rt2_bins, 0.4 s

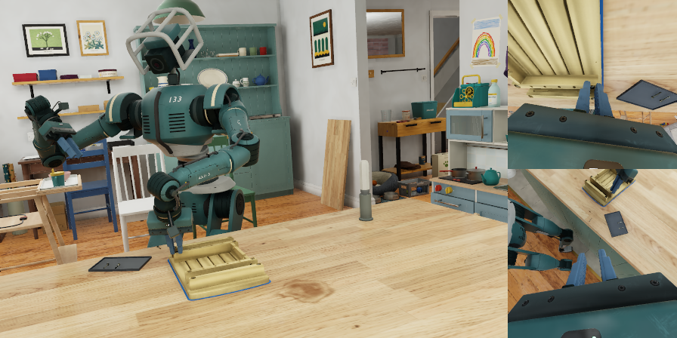R 375 -173 303, 0 64 -77, 97 17 15, 24. L 494 257 55, -39 -18 -90, 43 -90 0, 10. Base. Camera 1469 937 447, -90 -40 -16, -39 92 -8

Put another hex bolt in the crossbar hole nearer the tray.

0 128 128 128 128 128 128 200 128 128 140 130 125 128 232 128 128 128
